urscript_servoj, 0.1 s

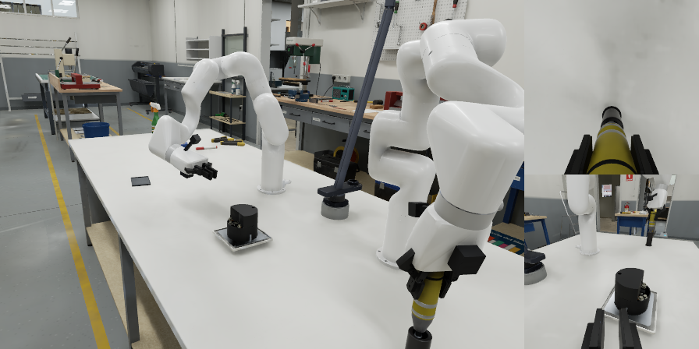R joints -28 23 17 124 52 94 31, 417 -191 928, -37 91 -21, 93 38 1, 14. L joints -13 6 -31 114 9 76 16, 385 609 958, -12 -24 -96, -90 44 0, 37. Camera 909 894 1305, -52 -80 -30, -84 54 3
servoj([-0.4831, 0.3930, 0.2993, 2.1594, 0.9008, 1.6356, 0.5459]) # right
rq_move(215) # right
servoj([-0.2341, 0.1132, -0.5486, 1.9839, 0.1499, 1.3187, 0.2768]) # left
rq_move(149) # left

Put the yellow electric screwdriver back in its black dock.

servoj([-0.2336, 0.1138, -0.5476, 1.9930, 0.1505, 1.3070, 0.2775]) # left
rq_move(254) # left
